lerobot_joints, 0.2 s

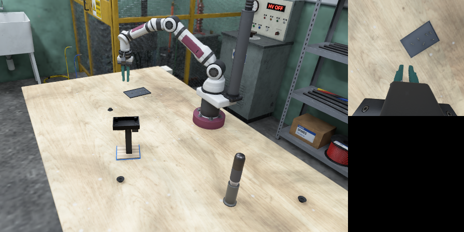R joints 54 47 71 -24 70 54, 289 -428 127, -3 -9 -100, -83 56 -3, 14. Camera 830 913 728, -48 -72 -50, -85 52 6
{"j1.pos": 53.8, "j2.pos": 47.0, "j3.pos": 70.6, "j4.pos": -24.5, "j5.pos": 70.0, "j6.pos": 53.9, "grip.pos": 17}

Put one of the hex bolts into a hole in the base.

{"j1.pos": 60.8, "j2.pos": 49.5, "j3.pos": 67.3, "j4.pos": -23.7, "j5.pos": 72.2, "j6.pos": 55.8, "grip.pos": 17}
